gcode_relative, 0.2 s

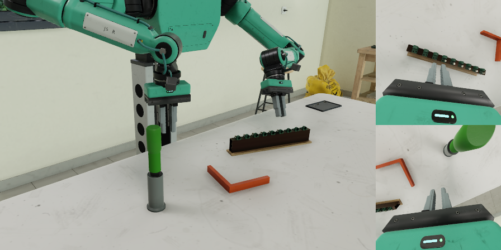R 505 -400 171, 0 0 -100, -36 -93 0, 15. L 527 89 107, 46 -26 -85, -25 -96 16, 12. Base. Camera 1161 -897 500, -70 61 -36, 65 76 0

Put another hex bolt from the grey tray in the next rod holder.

T1 G91 G1 X0.0 Y0.3 Z0.2
T2 G91 G1 X-11.3 Y43.6 Z9.9 A-3.1 B6.9 C6.8 S24.0
